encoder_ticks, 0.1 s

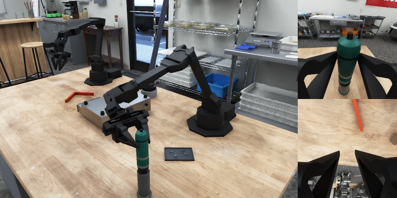R joints 17 -17 117 -1 55 2, 395 -373 196, 41 10 -91, -26 96 -1, 31. L joints 13 31 76 -72 87 -72, 574 547 200, 18 93 -32, 98 -18 1, 37. Camera 943 953 587, -64 -65 -41, -71 71 -2
2239,1851,3381,2034,2678,2069,31,2199,2401,2918,1233,3037,1229,37

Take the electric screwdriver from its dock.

2239,1852,3380,2041,2679,2074,34,2199,2401,2917,1233,3037,1228,27
